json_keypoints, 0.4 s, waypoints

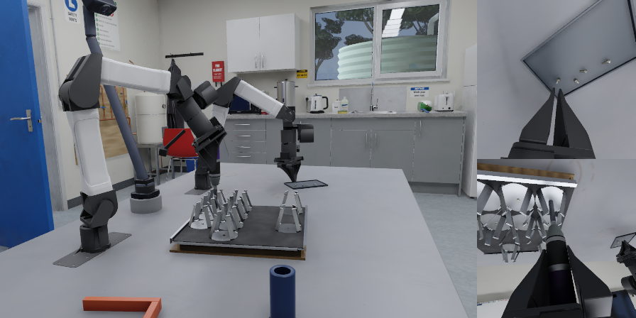R 250 -25 156, 48 26 -84, -46 89 1, 33. L 407 396 33, 4 -7 -100, 98 -19 5, 7. Camera 672 -941 344, -34 93 -16, 94 34 -3
{"right": {"points": [191.7, -56.6, 256.8, 261.6, -48.8, 156.1, 237.4, -1.7, 156.9]}, "left": {"points": [402.6, 405.0, 153.0, 420.4, 394.0, 34.1, 394.3, 398.9, 32.7]}}

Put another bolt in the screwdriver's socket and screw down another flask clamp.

{"right": {"points": [191.4, -56.0, 255.4, 259.1, -43.9, 154.8, 239.5, -5.7, 155.3]}, "left": {"points": [403.9, 405.4, 153.9, 420.8, 394.4, 34.8, 394.6, 399.3, 33.6]}}
